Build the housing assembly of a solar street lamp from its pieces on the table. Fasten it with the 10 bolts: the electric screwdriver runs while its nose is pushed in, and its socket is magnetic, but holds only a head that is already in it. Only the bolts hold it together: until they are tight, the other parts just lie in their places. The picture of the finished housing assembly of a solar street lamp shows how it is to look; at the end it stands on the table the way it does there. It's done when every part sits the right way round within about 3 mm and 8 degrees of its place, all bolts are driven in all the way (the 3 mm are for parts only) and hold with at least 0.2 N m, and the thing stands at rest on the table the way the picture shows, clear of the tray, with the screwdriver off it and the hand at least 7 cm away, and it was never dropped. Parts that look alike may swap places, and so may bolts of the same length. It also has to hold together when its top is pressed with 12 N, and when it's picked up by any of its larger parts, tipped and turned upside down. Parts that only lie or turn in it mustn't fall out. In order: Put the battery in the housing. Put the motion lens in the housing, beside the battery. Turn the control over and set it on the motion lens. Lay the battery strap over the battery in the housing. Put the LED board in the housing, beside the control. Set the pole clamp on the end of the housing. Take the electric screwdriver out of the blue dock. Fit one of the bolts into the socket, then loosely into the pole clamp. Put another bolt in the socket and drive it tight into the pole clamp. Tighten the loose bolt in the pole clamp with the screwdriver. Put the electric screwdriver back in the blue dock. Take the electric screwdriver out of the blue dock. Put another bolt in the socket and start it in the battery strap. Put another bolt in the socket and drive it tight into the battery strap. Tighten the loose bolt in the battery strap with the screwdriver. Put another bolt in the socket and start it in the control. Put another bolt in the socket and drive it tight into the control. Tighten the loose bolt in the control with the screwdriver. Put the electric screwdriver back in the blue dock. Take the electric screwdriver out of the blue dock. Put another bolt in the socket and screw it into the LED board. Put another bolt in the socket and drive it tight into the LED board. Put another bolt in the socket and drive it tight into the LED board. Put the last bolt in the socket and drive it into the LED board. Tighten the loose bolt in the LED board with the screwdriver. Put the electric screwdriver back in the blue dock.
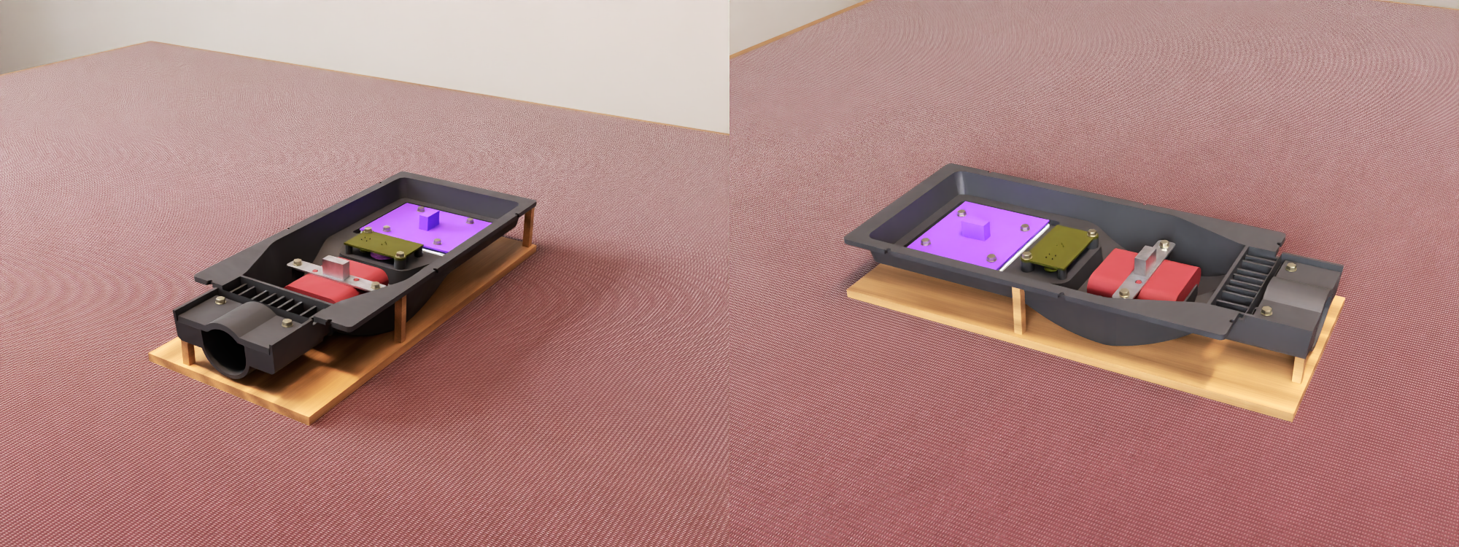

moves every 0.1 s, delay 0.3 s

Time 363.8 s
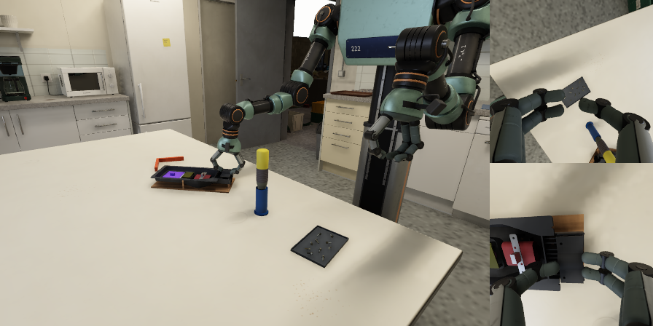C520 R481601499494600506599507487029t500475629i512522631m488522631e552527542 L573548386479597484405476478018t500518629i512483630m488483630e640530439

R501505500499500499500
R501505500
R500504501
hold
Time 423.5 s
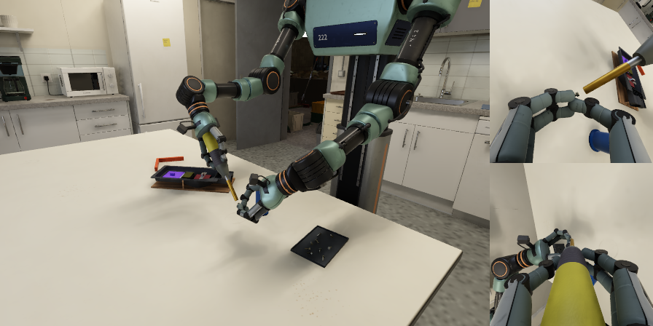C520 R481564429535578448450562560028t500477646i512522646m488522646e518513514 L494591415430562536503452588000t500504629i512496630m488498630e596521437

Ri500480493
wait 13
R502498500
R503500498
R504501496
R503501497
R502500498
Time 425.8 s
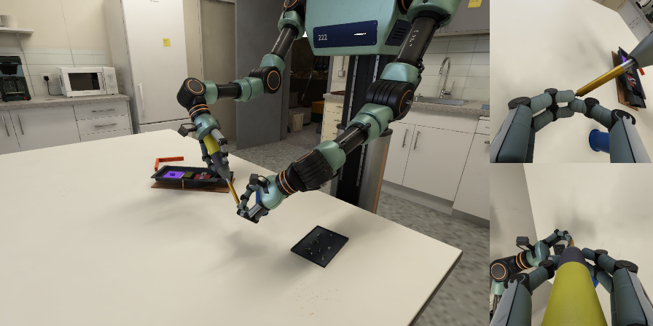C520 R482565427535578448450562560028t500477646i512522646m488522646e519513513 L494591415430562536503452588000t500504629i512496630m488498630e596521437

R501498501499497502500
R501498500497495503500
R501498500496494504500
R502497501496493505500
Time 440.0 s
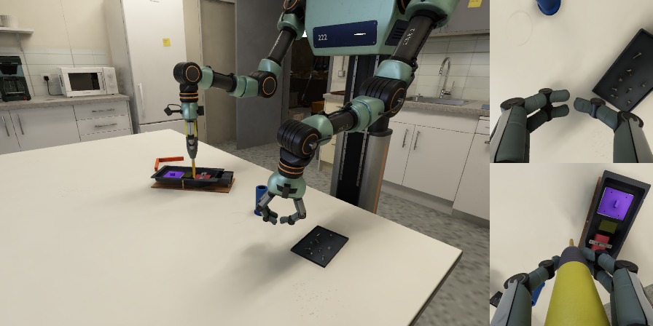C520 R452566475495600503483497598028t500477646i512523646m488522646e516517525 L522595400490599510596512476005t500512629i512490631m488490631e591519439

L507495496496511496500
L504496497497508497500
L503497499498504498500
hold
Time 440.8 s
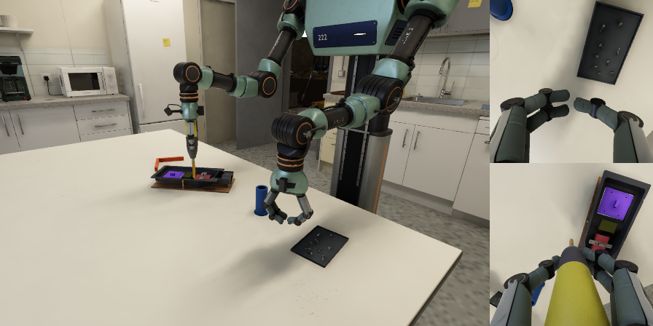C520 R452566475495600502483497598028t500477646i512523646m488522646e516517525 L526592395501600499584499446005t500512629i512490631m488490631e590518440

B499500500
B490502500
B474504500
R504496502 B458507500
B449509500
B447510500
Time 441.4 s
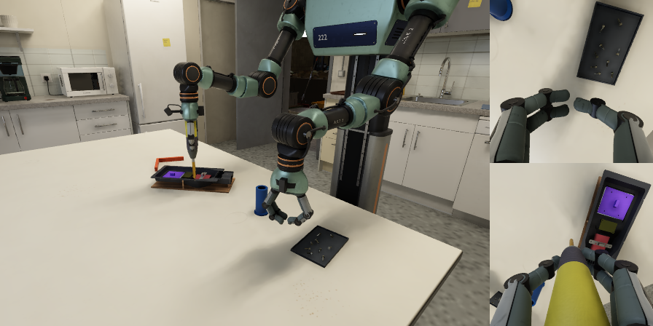C520 R452567475495600503483497598028t500477646i512523646m488522646e517517525 L526593395501600499584499446005t500512629i512490631m488490631e590518440

B451508500
B464506500
B482503500
hold
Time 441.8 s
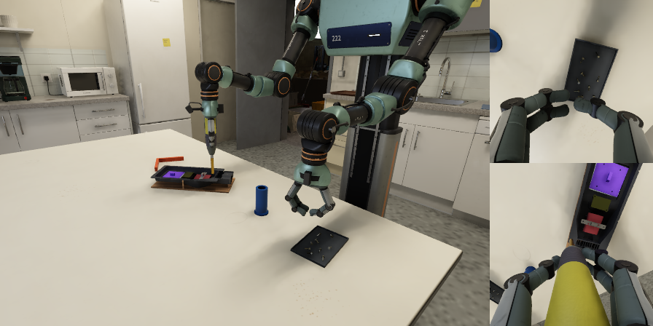C520 R471566486494600502483497598028t500477646i512523646m488522646e535518535 L544592405501600499584499446005t500512629i512490631m488490631e608519450

hold
hold
hold
hold
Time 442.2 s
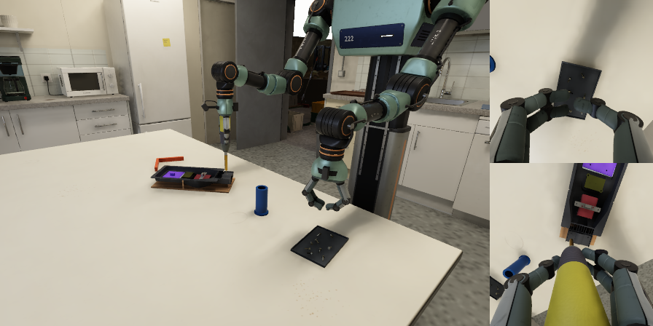C520 R480566490494600502483497598028t500477646i512523646m488522646e543517539 L553592410500600499584499446005t500512629i512490631m488490631e616518454

hold
hold
hold
hold
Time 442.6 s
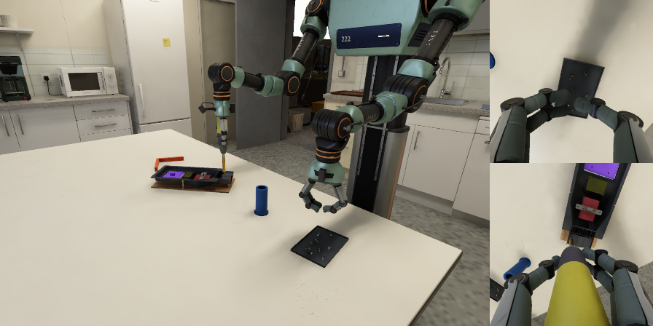C520 R478567490495600503483497598028t500477646i512523646m488522646e543517540 L552593409501600499584499446005t500512629i512490631m488490631e616519454

hold
hold
hold
R502498501 L502502501
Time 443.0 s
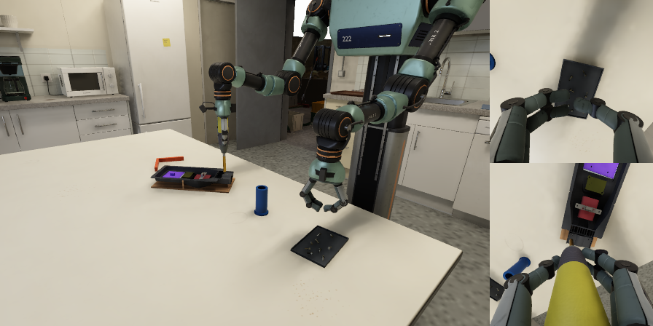C520 R478566490495600503483497598028t500477646i512523646m488522646e543517540 L552593409501600499584499446005t500512629i512490631m488490631e616518454

R500502501 L501511501
R500505501 L500521501
R500503501 L499526501
R501500500 L499524501
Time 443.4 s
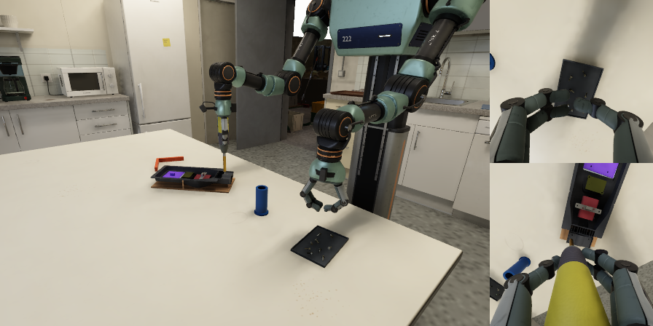C520 R479566490495600502483497598028t500477646i512523646m488522646e543517540 L552593410501600499584499446005t500512629i512490631m488490631e616518454

L501518501
L502511500
L502504500
hold
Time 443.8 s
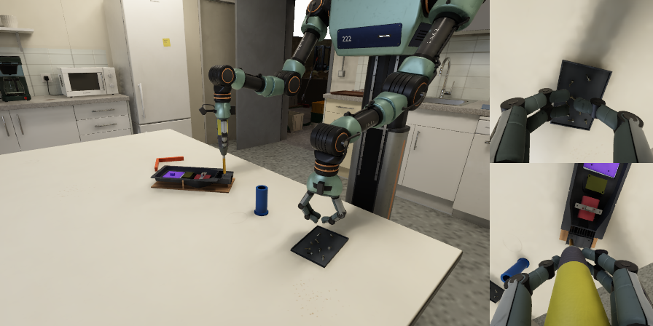C520 R478569490495600503483497598028t500477646i512523646m488522646e543517540 L552603410501600499585499447005t500512629i512490631m488490631e614516452

hold
L501499501
hold
hold
hold
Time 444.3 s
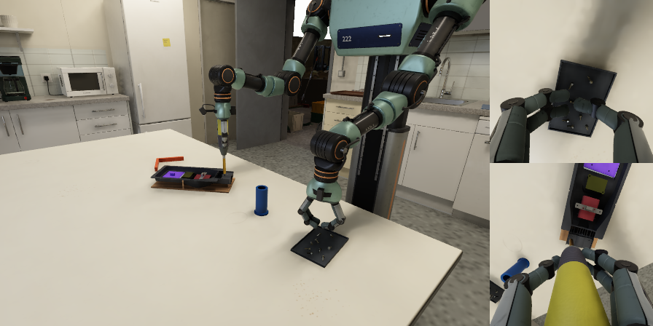C520 R478568490495600503483497598028t500477646i512523646m488522646e543517540 L552606410501600499585499447005t500512629i512490631m488490631e613515450

hold
hold
hold
hold
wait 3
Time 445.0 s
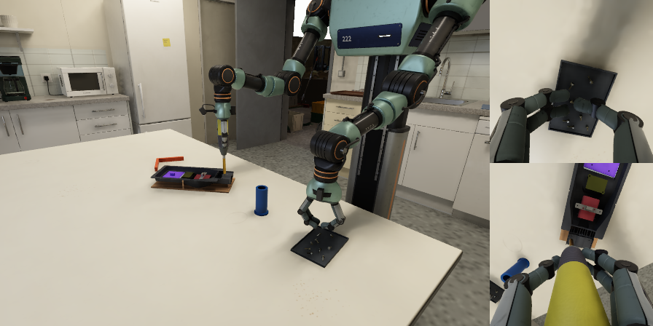C520 R478568490495600502483497598028t500477646i512523646m488522646e543517540 L552606410501600499585499447005t500512629i512490631m488490631e613515450

hold
R499498501
R496499502
R495500502
R496500502
R499501501
R500501500
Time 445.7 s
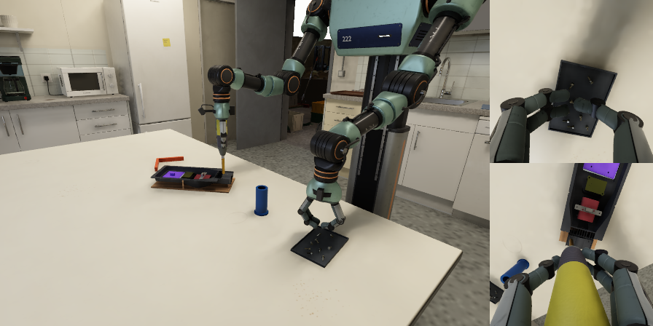C520 R477569490495600503483497598028t500477646i512523646m488522646e542517540 L552606410501600499585499447005t500512629i512490631m488490631e613515450

R502501500
R502500500
R502500501
hold
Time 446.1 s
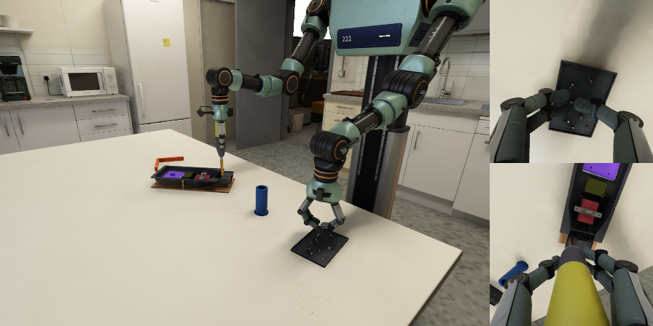C520 R476570491495600502483497598028t500477646i512523646m488522646e541516540 L552606410501600499585499447005t500512629i512490631m488490631e613515450

R501499501
R501499500
R502499500
R502499500
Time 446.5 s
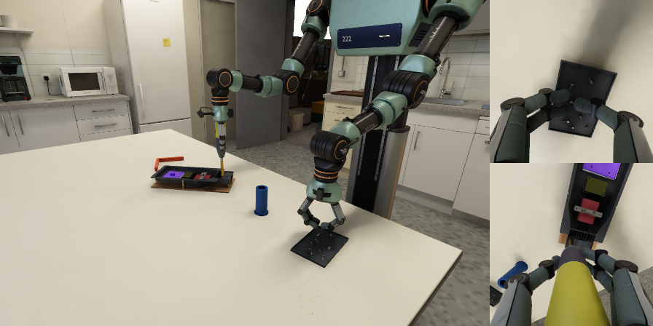C520 R476571491495600502483497598028t500477646i512523646m488522646e541516540 L552606410501600499585499447005t500512629i512490631m488490631e613515450

hold
hold
R501498501
hold
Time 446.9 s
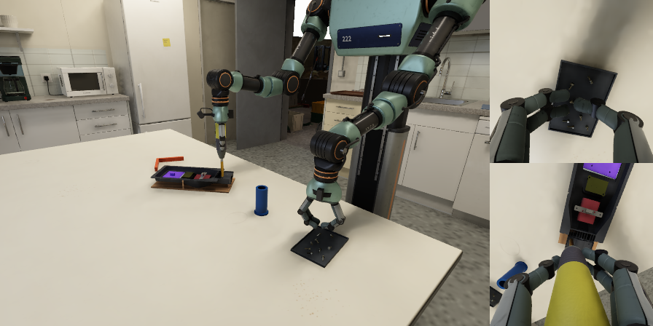C520 R476572491495600503483497598028t500477646i512523646m488522646e542517540 L552606410501600499585499447005t500512629i512490631m488490631e613515450

hold
R501499500
hold
R502499500
R502499500
hold
R501500501
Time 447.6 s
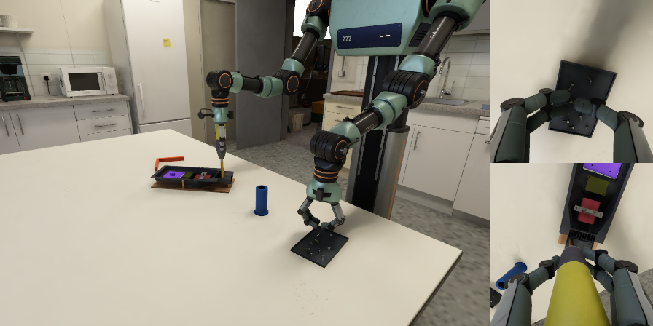C520 R476572491495600503483497598028t500477646i512523646m488522646e542516540 L552606410501600499585499447005t500512629i512490631m488490631e613515450

hold
R501498501
hold
hold
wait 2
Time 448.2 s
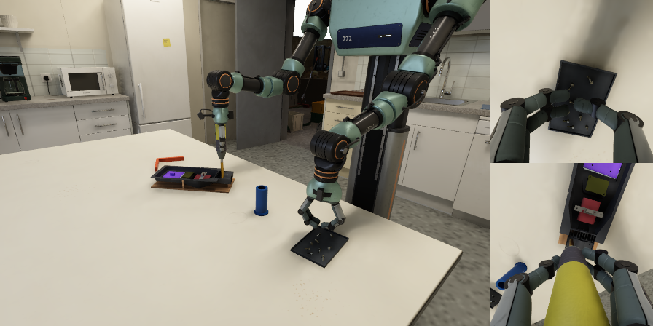C520 R476573490494600502483497598028t500477646i512523646m488522646e542516540 L552606410501600499585499447005t500512629i512490631m488490631e613515450

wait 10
R501497500
R501496500
R501495500
hold
hold
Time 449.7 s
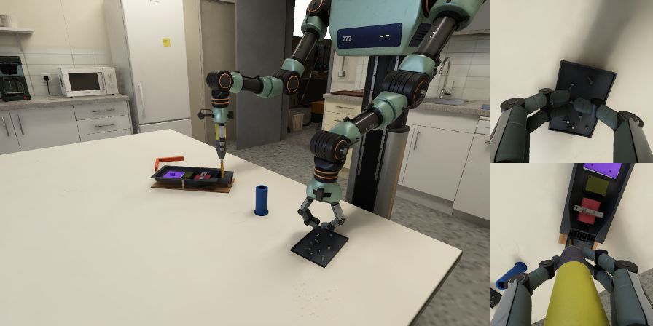C520 R476573491495600503483497598028t500477646i512523646m488522646e542516540 L552606410501600499585499447005t500512629i512490631m488490631e613515450

R502498501
hold
R502499500
R501499500
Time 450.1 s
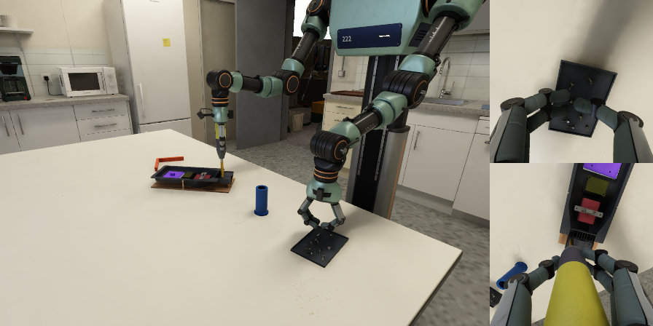C520 R476572490495600503483497598028t500477646i512523646m488522646e541516540 L552606410501600499585499447005t500512629i512490631m488490631e613515450

R501500500
hold
R501499501
R502500501
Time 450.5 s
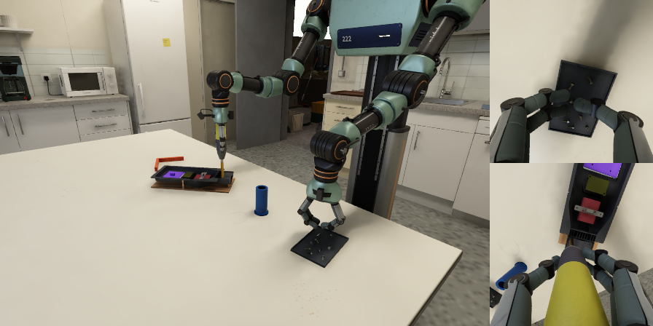C520 R476573490495600502483497598028t500477646i512523646m488522646e542517540 L552606410501600499585499447005t500512629i512490631m488490631e613515450

R502501501
hold
R501498501
Rm500482494
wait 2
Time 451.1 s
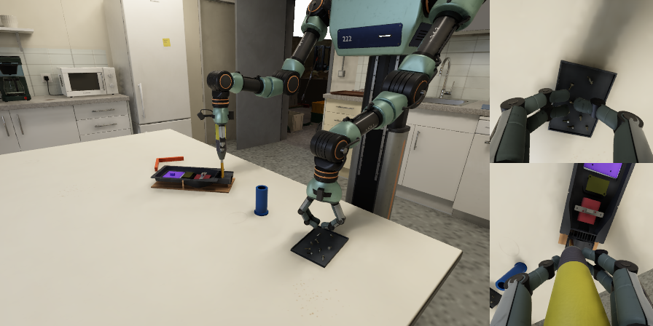C520 R476573490494600502483497598028t500477646i512523646m488522646e542517540 L552606410501600499585499447005t500512629i512490631m488490631e612515450

hold
hold
hold
hold
hold
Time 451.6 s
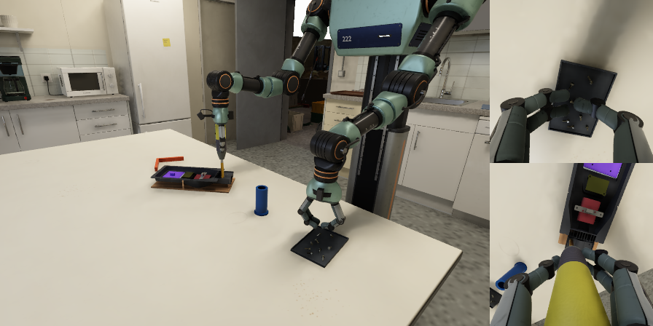C520 R476573491495600502483497598028t500477646i512523646m488522646e542517540 L552606410501600499585499447005t500512629i512490631m488490631e613515450

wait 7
R502500501
R502501501
R502502500
R501502500
R501502500
R501502501
R501503501
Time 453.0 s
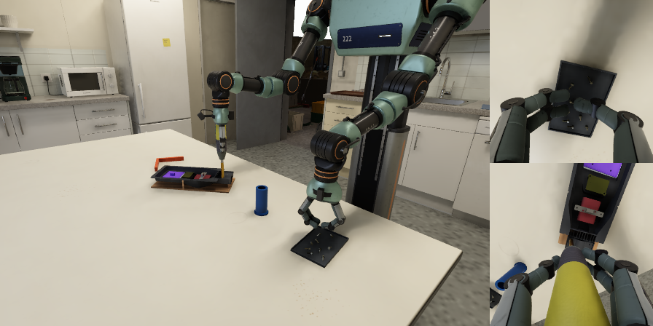C520 R476573490494600502483497598028t500477646i512523646m488522646e542517540 L552606410501600499585499447005t500512629i512490631m488490631e613515450

hold
hold
hold
hold
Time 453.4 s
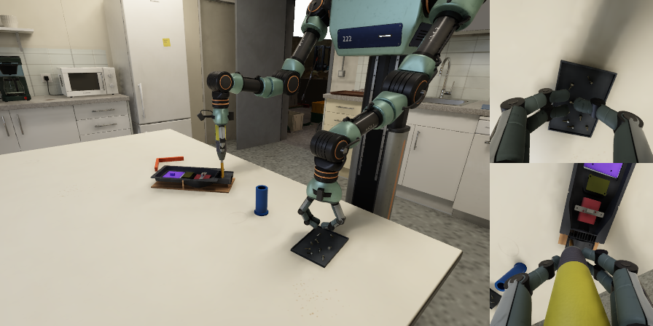C520 R476574490494600502483497598028t500477646i512523646m488522646e542516540 L552606410501600499585499447005t500512629i512490631m488490631e612515450

hold
hold
hold
hold
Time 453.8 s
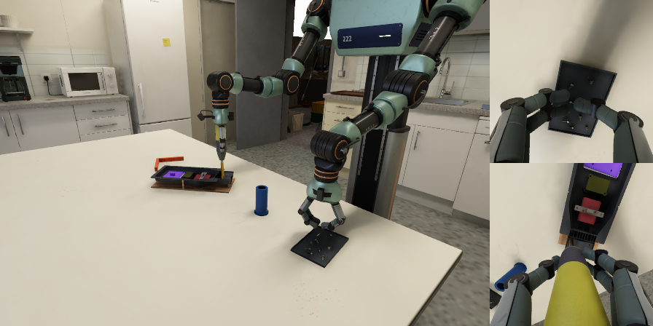C520 R476574490494600502483497598028t500477646i512523646m488522646e542516540 L552606410501600499585499447005t500512629i512490631m488490631e612515450

hold
hold
hold
hold
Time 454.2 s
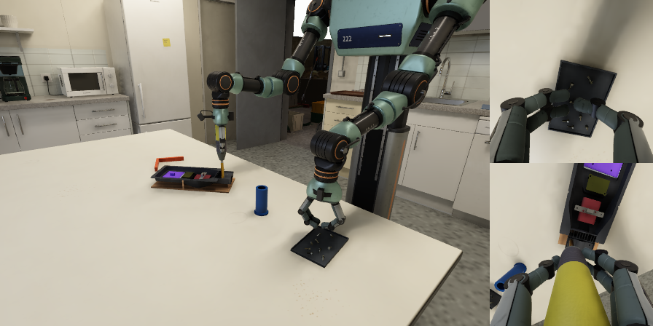C520 R476574490494600502483497598028t500477646i512523646m488522646e542516540 L552606410501600499585499447005t500512629i512490631m488490631e612515450

hold
hold
hold
hold
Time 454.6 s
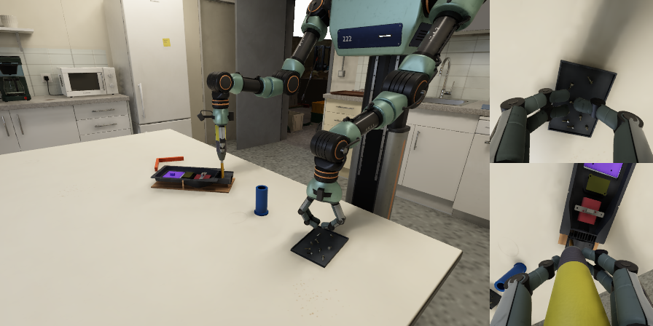C520 R476574490494600502483497598028t500477646i512523646m488522646e542516540 L552606410501600499585499447005t500512629i512490631m488490631e612515450

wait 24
Ri500479491
hold
hold
Ri500479492
hold
hold
hold
hold
hold
hold
hold
hold
hold
R501501502499500500500 L501501501500501501500
R500500505496500500500 L501507501499503504500
R499499510493500499500 L501513502498505506500
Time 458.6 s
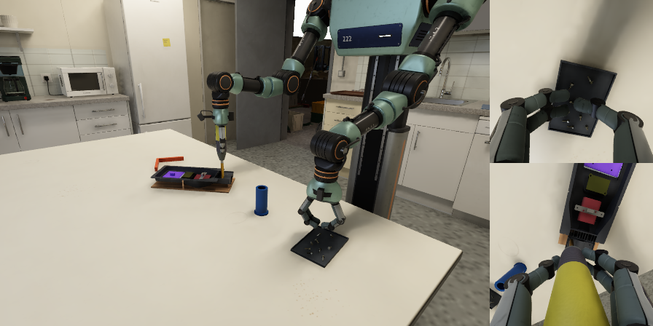C520 R476574490495600502483497598028t500477646i512523646m488522646e542516540 L552606410501600499585499447005t500512629i512490631m488490631e612515450

R498500516488500498500 L500515502497506508500
R498502520484500497500 L500515502498505507500
R498504523482500497500 L500512501
R498505523481500497500 L501509501
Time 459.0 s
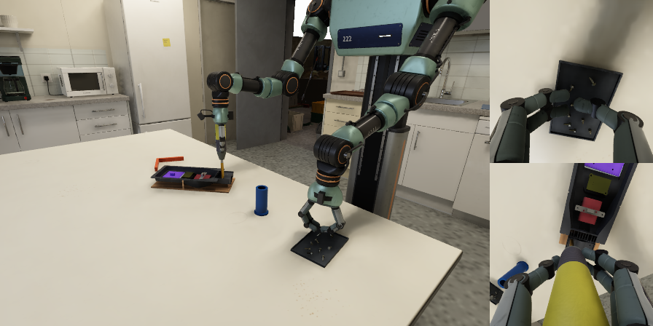C520 R476573492495600496483504598028t500477646i512523646m488522646e542518544 L551610410495600498582503443005t500512629i512490631m488490631e614516451

R497506521482500497500
R498505517485500498500 Lt500495500i500505500m500505500
R499503512489500498500
R500499507493500499500 Li500505500m500505500
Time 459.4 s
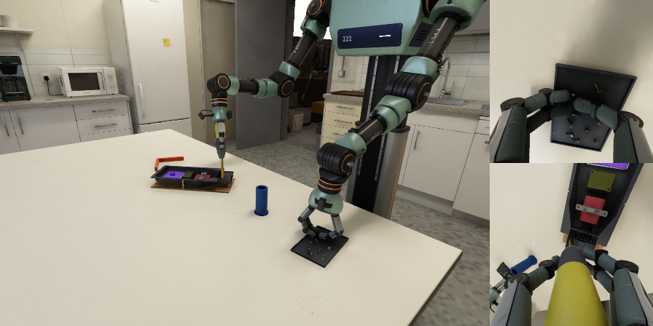C520 R475575500499596471483529594028t500477646i512523646m488522646e540520562 L551615410490599497580506440004t500512629i512490630m488490631e615517450

R500493503 Lt500500499i500501500m500501500
R501489501 Lt500496497i500504498m500504497
R502491500 L502497501t500492495i500507496m500507495
L502494501t500490494i500508496m500508495
